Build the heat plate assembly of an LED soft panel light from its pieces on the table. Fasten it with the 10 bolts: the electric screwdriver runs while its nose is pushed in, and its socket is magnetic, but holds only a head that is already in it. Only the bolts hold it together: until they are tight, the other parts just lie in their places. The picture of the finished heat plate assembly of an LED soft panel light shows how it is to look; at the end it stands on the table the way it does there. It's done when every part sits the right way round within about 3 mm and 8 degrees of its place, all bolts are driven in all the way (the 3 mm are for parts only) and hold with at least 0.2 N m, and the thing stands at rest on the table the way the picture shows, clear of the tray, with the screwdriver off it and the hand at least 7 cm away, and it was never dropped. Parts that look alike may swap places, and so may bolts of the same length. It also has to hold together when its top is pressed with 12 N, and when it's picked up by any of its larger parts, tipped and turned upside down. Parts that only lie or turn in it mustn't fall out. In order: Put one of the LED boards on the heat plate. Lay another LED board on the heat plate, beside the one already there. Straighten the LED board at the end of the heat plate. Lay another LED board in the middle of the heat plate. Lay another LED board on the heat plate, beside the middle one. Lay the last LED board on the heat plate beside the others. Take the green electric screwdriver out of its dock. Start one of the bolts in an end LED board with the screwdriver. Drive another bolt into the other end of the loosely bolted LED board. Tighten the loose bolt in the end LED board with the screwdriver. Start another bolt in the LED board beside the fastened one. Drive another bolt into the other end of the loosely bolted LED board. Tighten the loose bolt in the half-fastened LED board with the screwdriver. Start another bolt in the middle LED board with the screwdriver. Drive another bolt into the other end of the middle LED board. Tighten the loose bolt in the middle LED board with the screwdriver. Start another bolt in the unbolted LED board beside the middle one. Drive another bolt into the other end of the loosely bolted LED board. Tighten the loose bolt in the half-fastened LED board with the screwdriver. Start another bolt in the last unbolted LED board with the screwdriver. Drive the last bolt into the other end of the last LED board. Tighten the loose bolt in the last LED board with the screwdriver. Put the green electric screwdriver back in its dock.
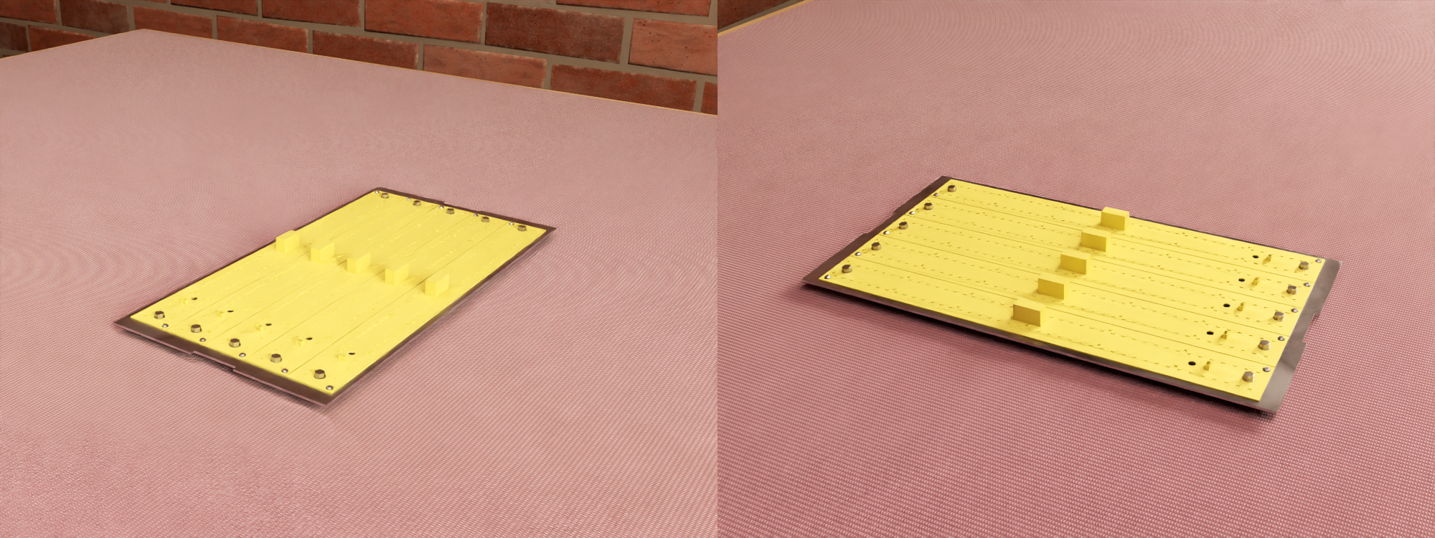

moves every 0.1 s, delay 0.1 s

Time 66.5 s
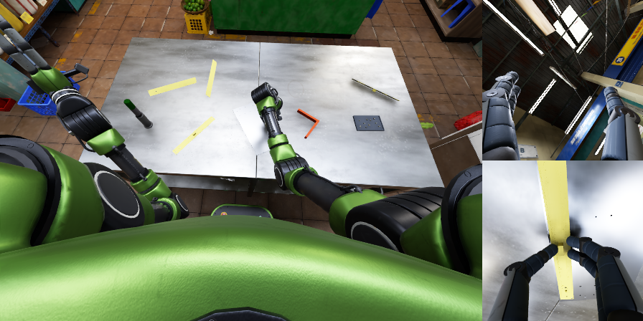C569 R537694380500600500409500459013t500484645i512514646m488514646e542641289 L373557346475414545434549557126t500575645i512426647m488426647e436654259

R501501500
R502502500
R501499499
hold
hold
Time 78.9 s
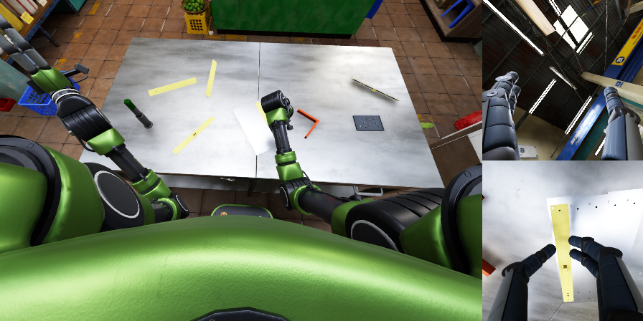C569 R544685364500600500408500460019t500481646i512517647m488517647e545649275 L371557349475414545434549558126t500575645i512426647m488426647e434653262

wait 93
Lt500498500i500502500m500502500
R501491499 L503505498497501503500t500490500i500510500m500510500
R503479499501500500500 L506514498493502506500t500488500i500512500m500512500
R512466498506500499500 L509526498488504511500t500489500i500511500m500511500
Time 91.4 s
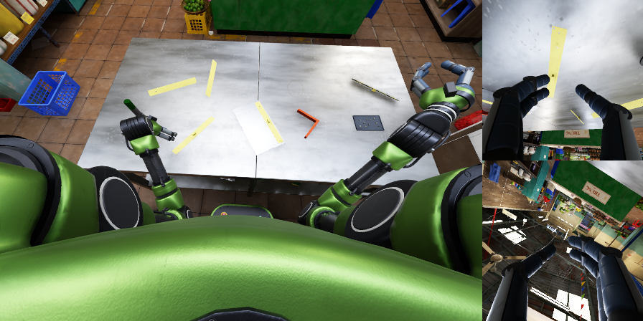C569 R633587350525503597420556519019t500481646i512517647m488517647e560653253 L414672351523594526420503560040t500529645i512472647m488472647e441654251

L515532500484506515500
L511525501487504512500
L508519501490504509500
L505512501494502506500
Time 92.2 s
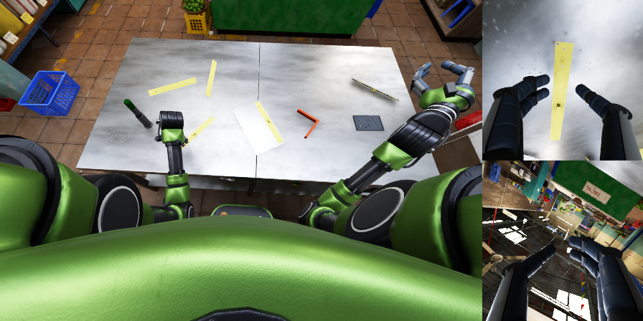C569 R633587350525503597420556519019t500481646i512517647m488517647e560653253 L420687351500600500425500566040t500529645i512472647m488472647e441654256

hold
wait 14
L502500502t500493500i500508500m500508500
L508502509t500489500i500512500m500512500
L515504516t500489500i500512500m500512500
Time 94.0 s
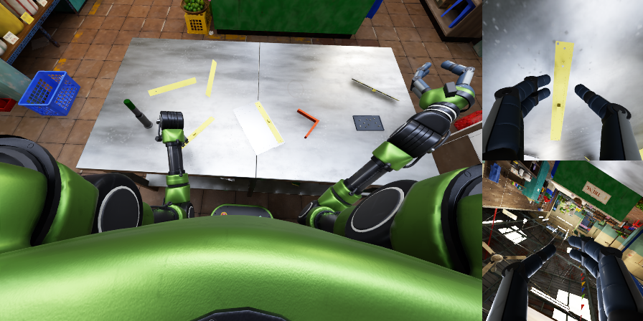C569 R633587350525502597420556519019t500481646i512517647m488517647e560653253 L421687351500600500425500566033t500525645i512476647m488476647e441654256

L519505521500501500500t500493498i500506498m500506498
L521505522t500482493i500514495m500514495
L522504523t500474486i500521490m500521490
R500499499501500500500 L522505522t500477488i500519492m500519492
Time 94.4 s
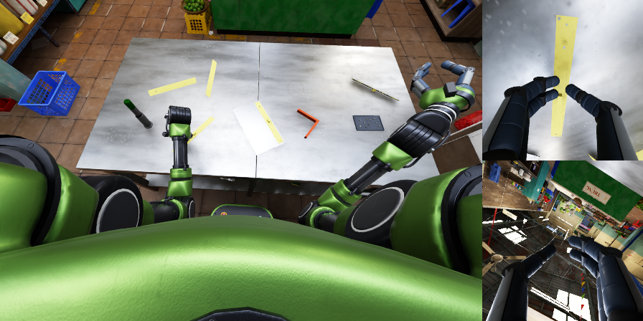C569 R633587350525503597420556519019t500481646i512517647m488517647e560653253 L427689358500600500426500567001t500508641i512490644m488490644e441654262

L520508520t500513507i500491505m500491505
L515512515
L509515509i500490504m500490504
R499499498 L504514504
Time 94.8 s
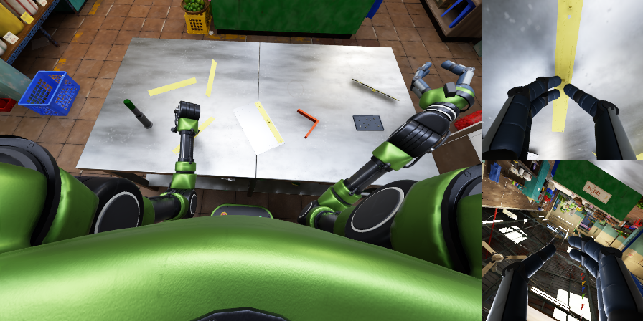C569 R633587350525502597420556520019t500481646i512517647m488517647e560653253 L433691364500600500426500567004t500510643i512490646m488490646e442653268

L501509501
hold
hold
hold
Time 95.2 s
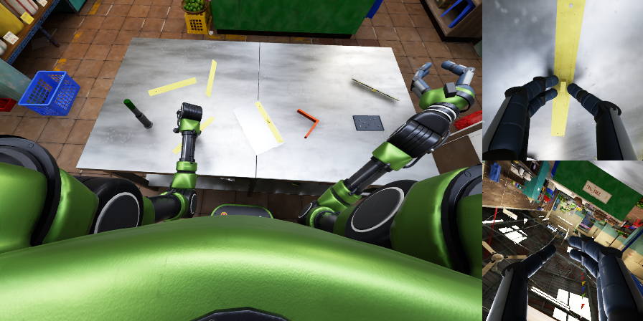C569 R633587350525502597420556520019t500481646i512517647m488517647e560653253 L434695366500600500426500567014t500516646i512485647m488485647e442653269

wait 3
L500500499
L500501499
hold
L500502499
hold
L500502498
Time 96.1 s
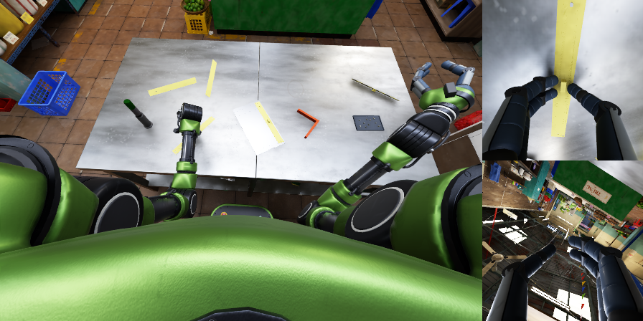C569 R633587350525502597420556520019t500481646i512517647m488517647e560653253 L435696366500600500426500567014t500516646i512485647m488485647e442653268

L500502498
L499503498
L499499499
hold
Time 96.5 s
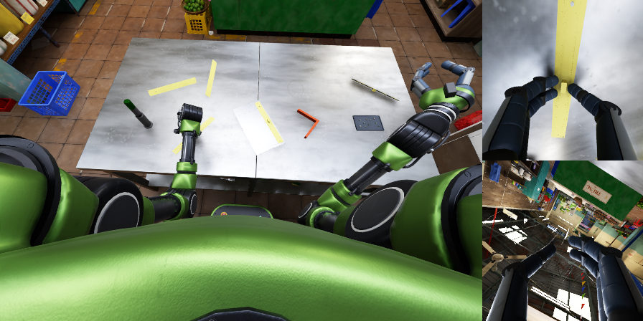C569 R633587350525502597420556520019t500481646i512517647m488517647e560653253 L435696366500600500426500567014t500516646i512485646m488485646e442653268

hold
Lt500499500
hold
hold
hold
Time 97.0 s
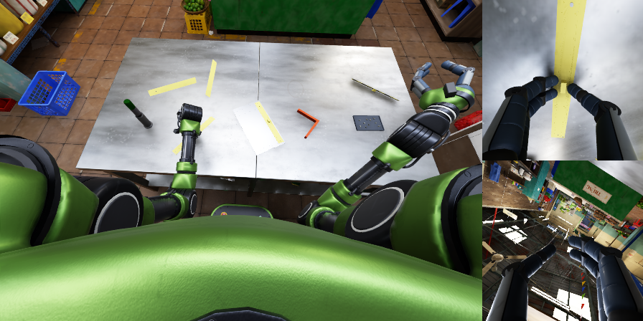C569 R633587350525502597420556520019t500481646i512517647m488517647e560653252 L434696365500600500426500567014t500516646i512485647m488485647e442653268

hold
hold
L500499499t500495500i500504500m500504500
Li500505500m500505500
Lt500494500i500505500m500505500
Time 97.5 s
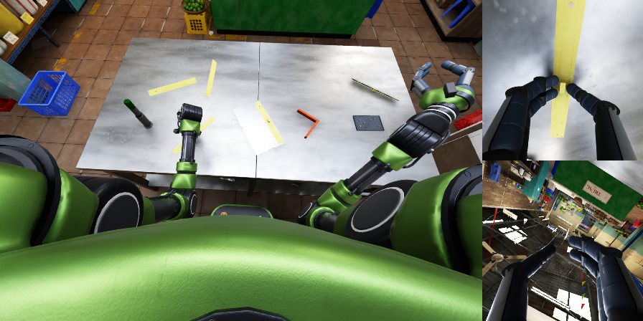C569 R633587350525502597420556520019t500481646i512517647m488517647e560653253 L435696365500600500426500567010t500513646i512487647m488487647e442653268

L499499499t500494500i500505500m500505500
Lt500499500i500501500m500501500
Lt500497498i500502499m500502499
hold
hold
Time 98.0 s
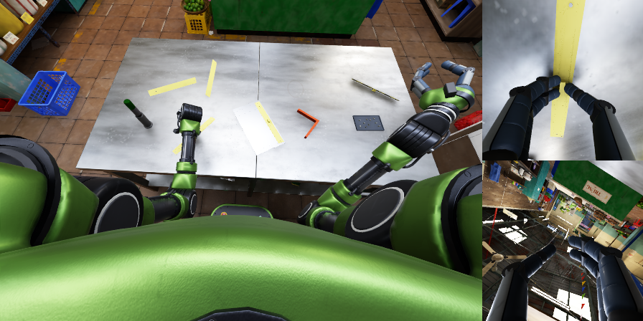C569 R633587350525502597420556520019t500481646i512517647m488517647e560653253 L434696365500600500426500567005t500511646i512489647m488489647e442653268

hold
hold
hold
hold
Lt500498499
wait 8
L500492499
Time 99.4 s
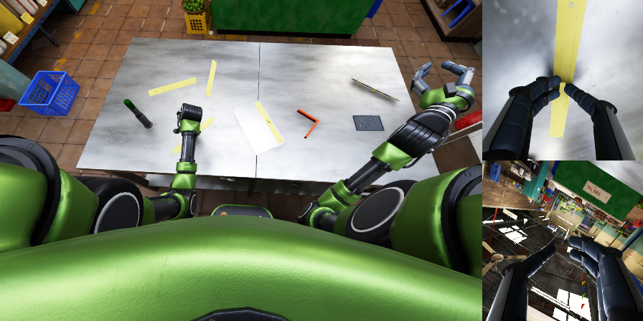C569 R633587350525502597420556520019t500481646i512517647m488517647e560653253 L434696365500600500426500567005t500511645i512489647m488489647e442653268

L501481499501500499500
L504471501504496495500
L509467503507490489500
L514467505511484483500
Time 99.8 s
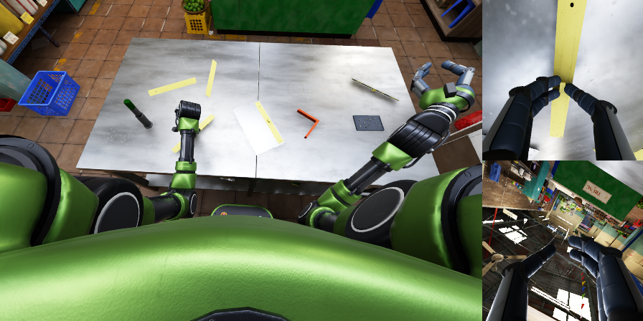C569 R633587350525502597420556520019t500481646i512517647m488517647e560653252 L435690366503600502424501566005t500511645i512489647m488489647e442653268

L517468507513481480500
L519470507513479478500
L520471507513479478500
L521473506512478477500
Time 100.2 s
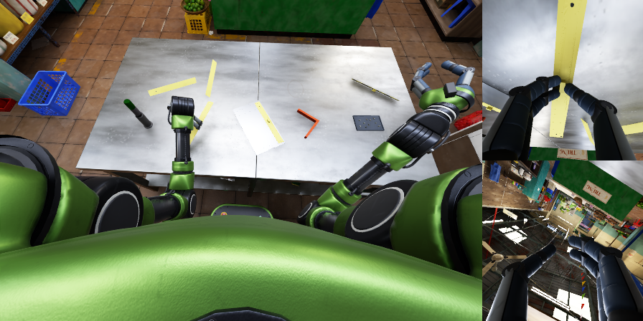C569 R633587350525502597420556520019t500481646i512517647m488517647e560653252 L442679368524595520413512548005t500511645i512489647m488489647e442653268

L521475505511478477500
L520476505510477477500i500503499
L520477505509477477500
L520478506508477476500
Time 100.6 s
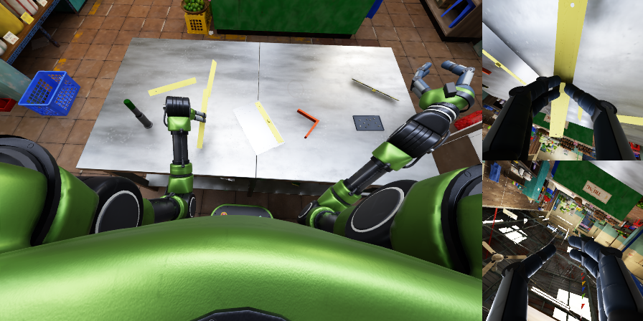C569 R633587350525502597420556520019t500481646i512517647m488517647e560653253 L449670371540583540409531527005t500511645i512489647m488489647e441653265

L520479506507477476500i500502499
L520480507507476476500
L520482506506476477500
L521483506505476477500
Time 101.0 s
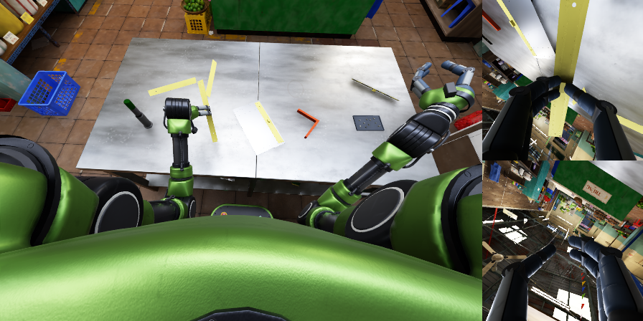C569 R633587350525502597420556520019t500481646i512517647m488517647e560653253 L457663374547566558416555505005t500511645i512489647m488489647e441654263

L521483506504476477500m500502499
L522484506503476476500
L521486507502475476500
L521488507501475476500
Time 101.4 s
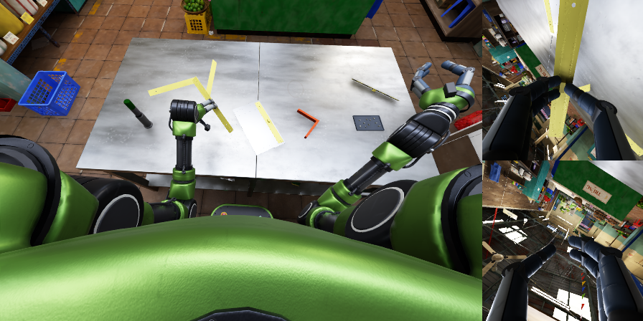C569 R633587350525502597420556520019t500481646i512517647m488517647e560653253 L464657376544551574436575486005t500511645i512489647m488490647e442654261

L521490507500475477500
L521492507499476477500
L520494507498475477500
L521496507498475477500
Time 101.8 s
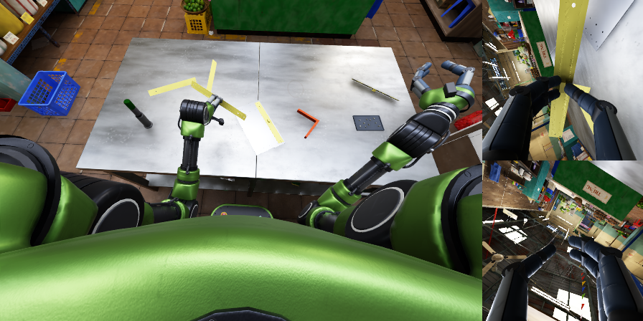C569 R633587350525502597420556520019t500481646i512517647m488517647e560653253 L471654379532541585465589471005t500511645i512489647m488490647e443654261

L521497507497475477500
L522499508496475478500
L522499508495475478500
L523501508494475478500
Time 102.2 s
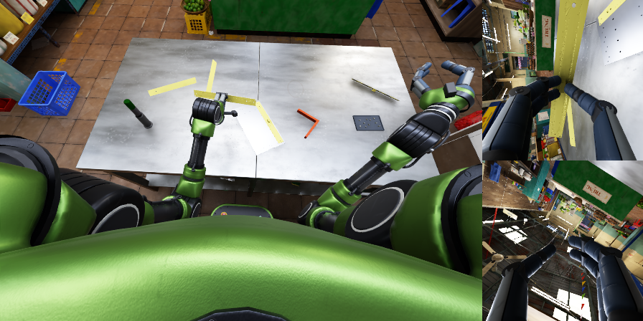C569 R633587350525502597420556520019t500481646i512517647m488517647e560653253 L478653382516538591499592461005t500511645i512489647m488490647e445653264

L523503507493475478500
L522506507492475478500
L521506507492475479500
L521507508491475479500
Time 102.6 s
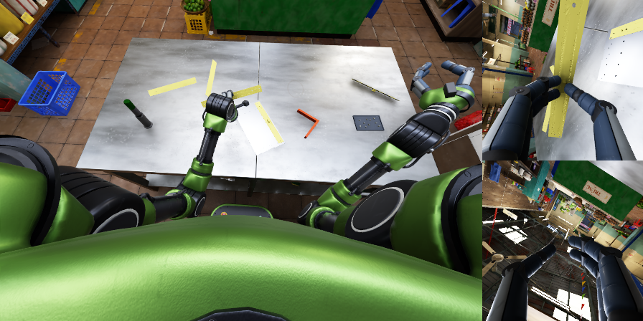C569 R633587350525502597420556520019t500481646i512517647m488517647e560653253 L485654385501543590530586459004t500511645i512489647m488490647e449652270

L522509508490475479500
L522510508489475480500
L522511508489475480500
L521512509488475480500
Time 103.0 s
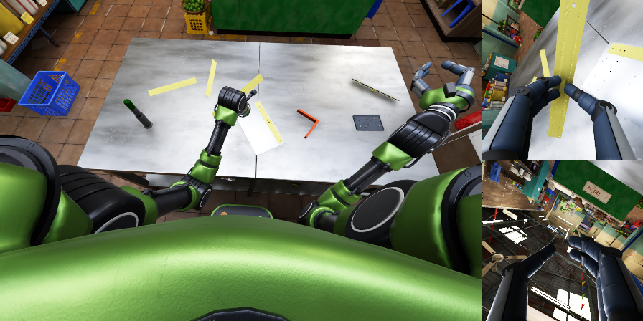C569 R633587350525502597420556520019t500481646i512517647m488517647e560653253 L493658388485557581564568465004t500511645i512489647m488490647e454650277

L521515509487476480500
L520517509487476481500
L520518509486476481500
L520518509485476481500
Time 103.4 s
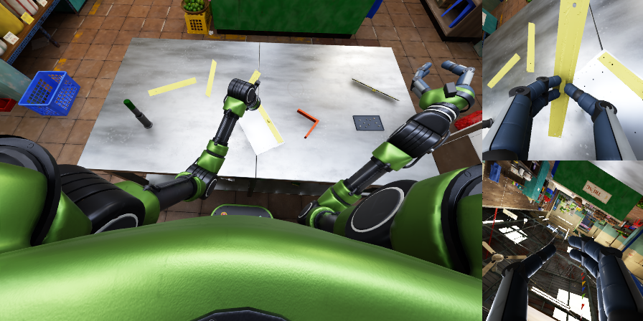C569 R633587350525502597420556520019t500481646i512517647m488517647e560653252 L501664391478572565586546478004t500511645i512489647m488490647e459646286

L519517510484476481500
L518518510484476482500
L518519511484477483500
L518521510483477483500
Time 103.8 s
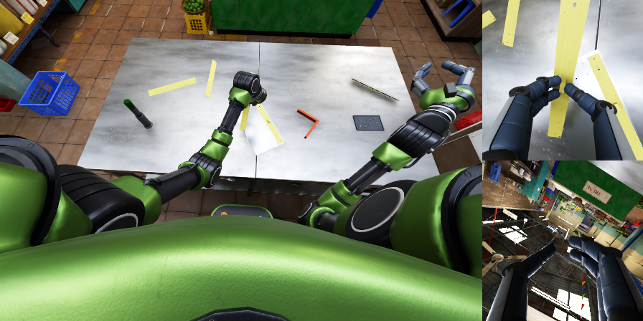C569 R633587349525502597420556520019t500481646i512517647m488517647e560653252 L508671394479587543597524498004t500511645i512489647m488490647e463640295

L518522509482477483500
L516521508483478484500
L514520508484480485500
L512517507486483487500
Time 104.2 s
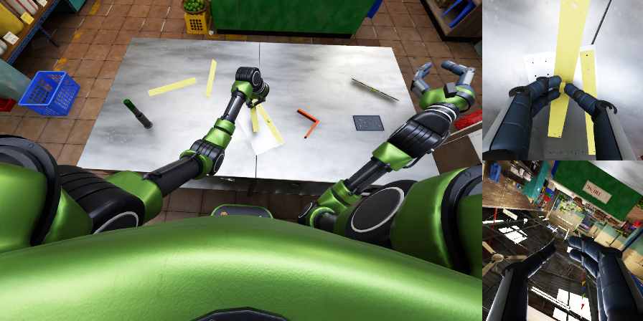C569 R633587349525502597420556520019t500481646i512517647m488517647e560653252 L514678396486597522598510519004t500511645i512489647m488490647e466634304

L510514505488486489500
L508511503490489492500
L506509502492492494500
L504506502495495496500
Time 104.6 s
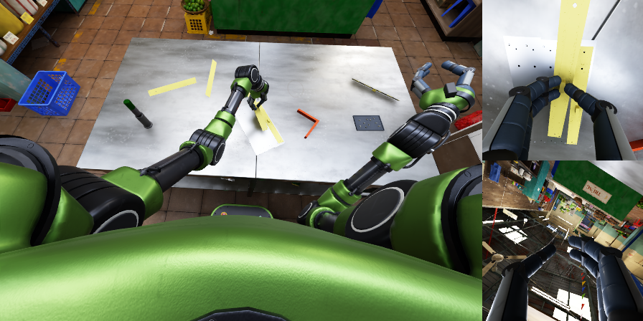C569 R633587349525502597420556520019t500481646i512517647m488517647e560653252 L518684398497600503593501537004t500511645i512489647m488490647e467628310

hold
hold
hold
hold
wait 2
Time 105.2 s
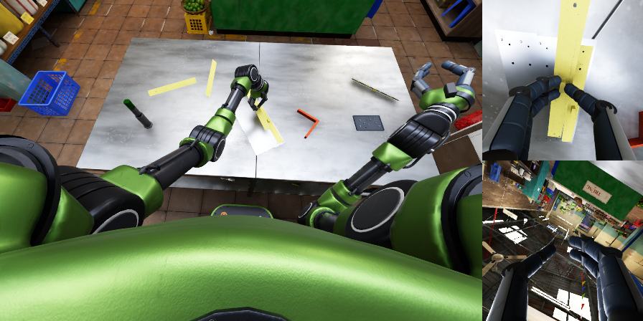C569 R633587349525502597420556520019t500481646i512517647m488517647e560653252 L519685399500600500592500540004t500511645i512489647m488490647e468626313

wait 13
L501500494500499500500
L505502486
L509504477500498500500
L511504472
L512505469500498500500
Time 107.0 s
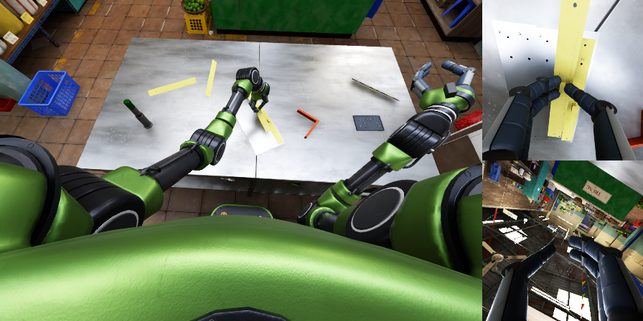C569 R633587349525502597420556520019t500481646i512517647m488517647e560653252 L521686395500600500591500541004t500511645i512489647m488490647e468629310

L512505469501498500500
L511507471
L511509472500498500500
L508511478
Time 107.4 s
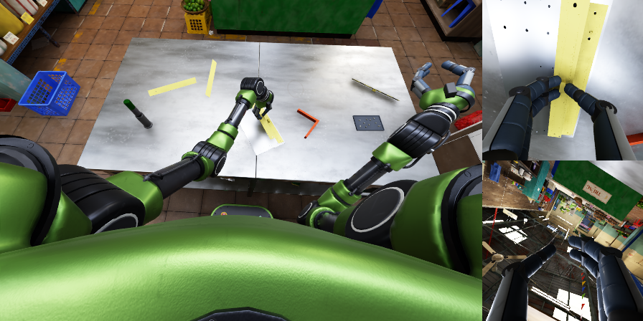C569 R633587349525502597420556520019t500481646i512517647m488517647e560653252 L525688385500600500590500543004t500511645i512489647m488490647e468635301

L505513485
L502510493500499500500
hold
L499502498
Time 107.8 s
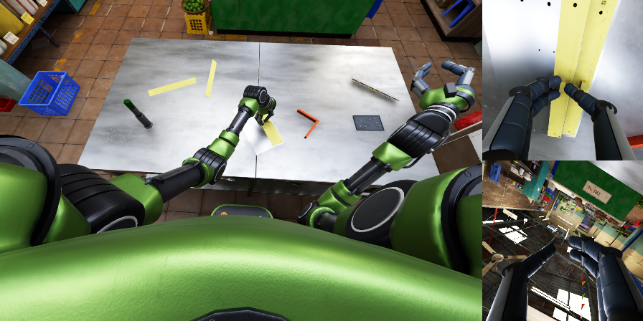C569 R633587349525502597420556520019t500481646i512517647m488517647e560653252 L527692379499600500590501544004t500511645i512489647m488490647e468638297

hold
hold
hold
hold
hold
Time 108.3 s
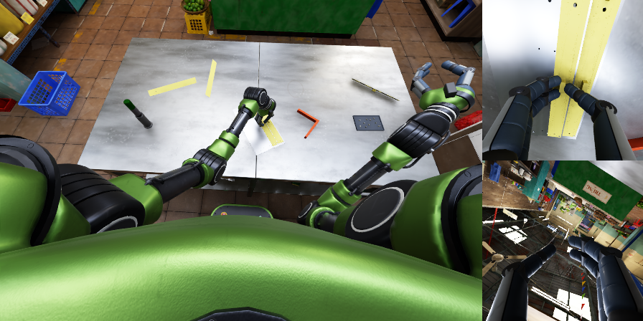C569 R633587349525502597420556520019t500481646i512517647m488517647e560653252 L527693379499600500590501544004t500511645i512489647m488490647e468638297

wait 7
L500499500
L500499501
hold
L500499500
hold
hold
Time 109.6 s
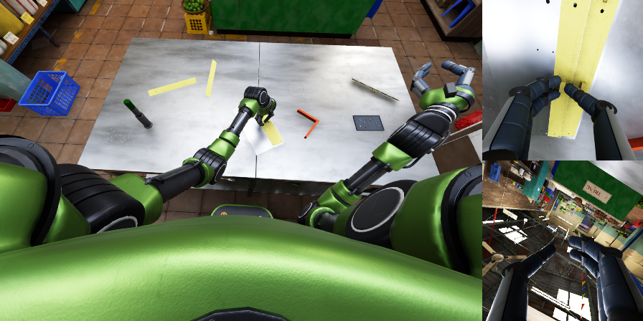C569 R633587349525502597420556520019t500481646i512517647m488517647e560653252 L528693379499600500590501544004t500511645i512489647m488490647e468638297

L499499499
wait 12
L499499500
L499500500
L499501501
hold
L500502500
hold
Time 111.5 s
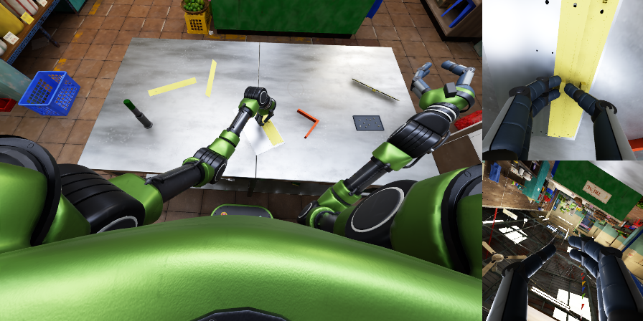C569 R633587349525502597420556520019t500481646i512517647m488517647e560653252 L528693380499600500590501544004t500511645i512489647m488490647e468637298

hold
hold
hold
hold
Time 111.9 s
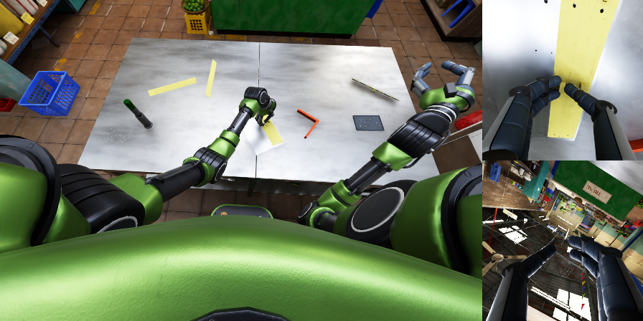C569 R633587349525502597420556520019t500481646i512517647m488517647e560653252 L528694380499600500590501544004t500511645i512490647m488490646e468637298

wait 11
Lt500499500
Li500501500m500501500
Lt500501500i500499500m500499500
Lt500503500i500497500m500497500
Lt500504500i500496500m500496500
Lt500506500i500494500m500494500
Lt500507500
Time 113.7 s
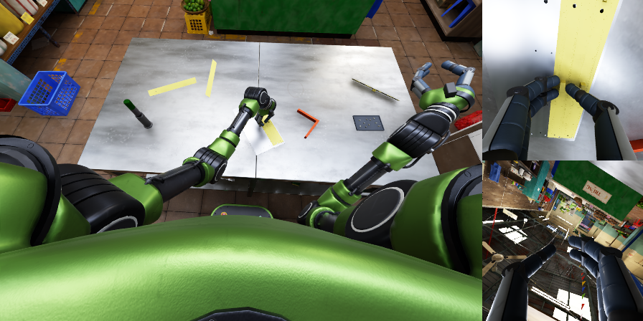C569 R633587349525502597420556520019t500481646i512517647m488517647e560653252 L528694380499600500590501544009t500513645i512487647m488487647e468637298

Lt500505500
Lt500502500
hold
hold
Lt500502501
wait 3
Lt500503500
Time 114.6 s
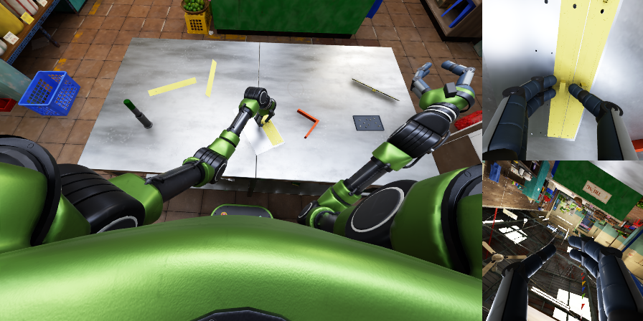C569 R633587349525502597420556520019t500481646i512517647m488517647e560653252 L528694380499600500590501544018t500518645i512483647m488483647e468637298

hold
hold
L499496500t500503501
L498488501500501499500
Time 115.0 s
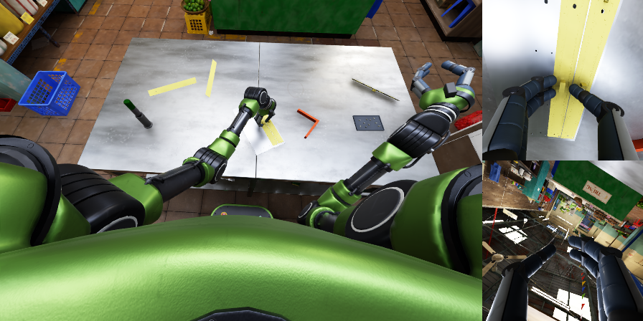C569 R633587349525502597420556520019t500481646i512517647m488517647e560653252 L528694380499600500590500544019t500518645i512482647m488483647e468637298

L496482505
L493481513500502500500t500499500
L489485521500502500500t500498500
L487490527500502500500
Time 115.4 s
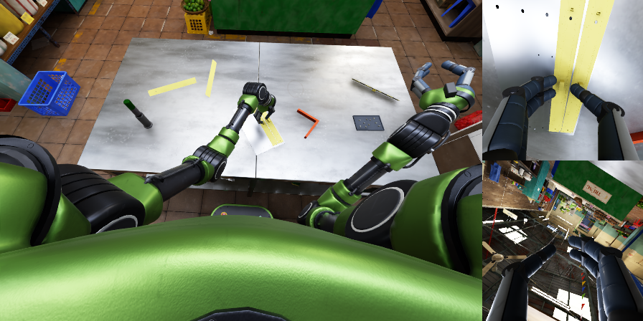C569 R633587349525502597420556520019t500481646i512517647m488517647e560653252 L527689382500600500590500543021t500521646i512482647m488483647e468637299

L485493529500502500500
L485493530
L486492528500502500500
L488493524
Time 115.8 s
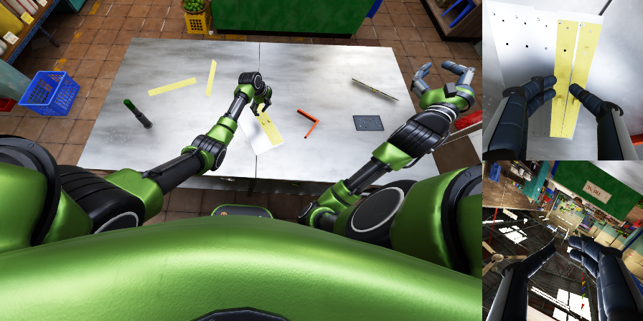C569 R633587349525502597420556520019t500481646i512517647m488517647e560653252 L522686393500600500591500541019t500519646i512482647m488483647e468631307

L491495518
L494497510501501499500
hold
hold
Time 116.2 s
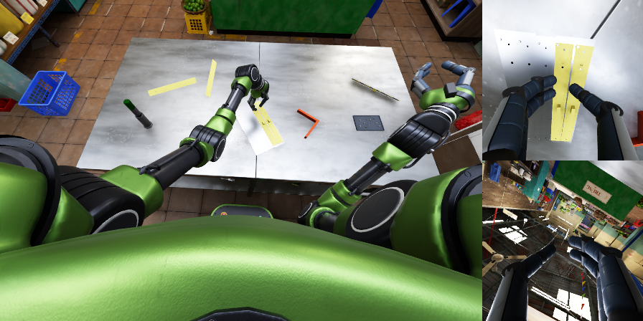C569 R633587349525502597420556520019t500481646i512517647m488517647e560653252 L520685399500600500592500540019t500519646i512482647m488483647e468626313

hold
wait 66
L500499499
L506499502
L514499505
